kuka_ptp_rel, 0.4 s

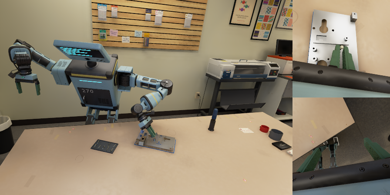R joints 9 128 36 117 125 -82 43, 415 -311 291, 0 0 -100, 0 -100 0, 110. L joints 116 83 -111 129 -146 92 -54, 410 513 60, 29 63 -72, 93 -35 8, 8. Torso joints 361. Base. Camera 1389 478 731, -92 -3 -38, -7 100 7

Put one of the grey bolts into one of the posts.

L: PTP_REL {A1 -1.16, A2 -0.48, A3 -0.47, A4 -0.75, A5 -0.96, A6 -0.90, A7 0.94}
L: GRIP(5.5)
